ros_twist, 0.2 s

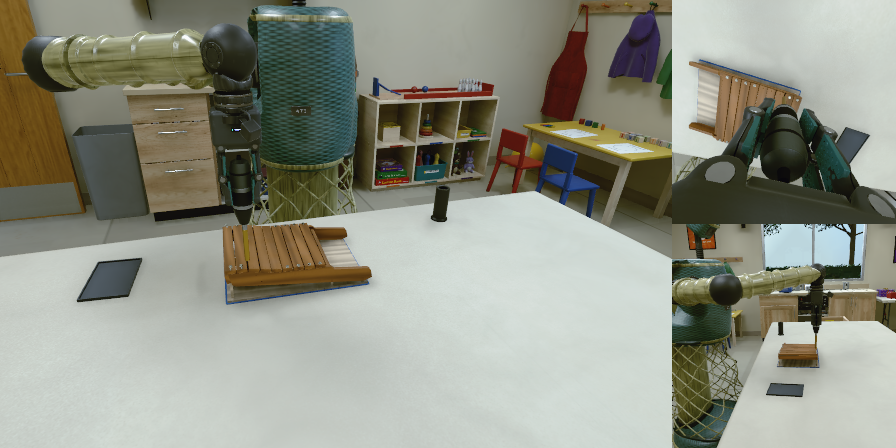R 759 -110 237, 0 0 -100, 19 -98 0, 35. Base. Camera 1463 4 517, -89 8 -45, 8 100 2

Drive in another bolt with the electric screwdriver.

twist: {linear: {x: 0.013, y: -0.028, z: 0.006}, angular: {x: 0.00, y: 0.00, z: 0.00}}
gripper: {position: 0.025}
cmd_vel: {linear: {x: 0.000, y: 0.000}, angular: {z: 0.00}}
